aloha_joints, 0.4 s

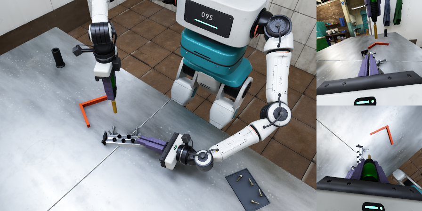R joints 109 23 -103 70 -72 92 -74, 549 -142 987, -1 0 -100, -86 -50 1, 36. L joints 50 30 -67 61 -32 50 -101, 573 6 834, 17 -97 -18, -99 -17 0, 5. Torso joints 318. Base. Camera 1000 405 1723, -52 -38 -76, -60 80 1
[0.875, 0.519, -1.171, 1.069, -0.556, 0.874, -1.765, 0.04, 1.900, 0.394, -1.792, 1.224, -1.250, 1.605, -1.299, 0.28, 0.318, 0.000, 0.000, 0.000]

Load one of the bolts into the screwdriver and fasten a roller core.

[0.875, 0.520, -1.171, 1.071, -0.557, 0.874, -1.765, 0.00, 1.854, 0.104, -1.760, 0.925, -1.248, 1.622, -1.320, 0.00, 0.318, 0.000, 0.000, 0.000]
